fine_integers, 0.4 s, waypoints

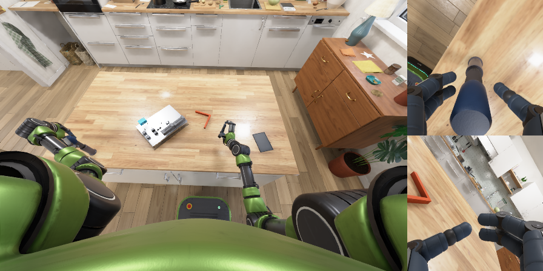R 619 -122 149, 99 12 3, 4 -49 87, 8, tips 0 -13 130, 12 12 130, -12 12 131. L 440 788 157, -4 1 -100, 85 52 -3, 55, tips 0 37 146, 12 -36 146, -12 -36 147. Base. Camera 100 5 876, 50 2 -87, 4 -100 0
61888,-12199,14875,15268,10148,16799,786,0,-1309,12952,1151,1211,13041,-1152,1162,13094,43953,78834,15701,-15188,-27107,208,5539,0,3659,14563,1151,-3566,14644,-1152,-3614,14675,0,0,0

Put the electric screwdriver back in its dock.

61888,-12253,14861,15274,10146,16803,761,0,-1317,12946,1151,1153,13042,-1152,1174,13087,44030,78885,22719,-15190,-27105,243,5598,0,3659,14570,1151,-3601,14648,-1152,-3584,14699,10,-2,-2
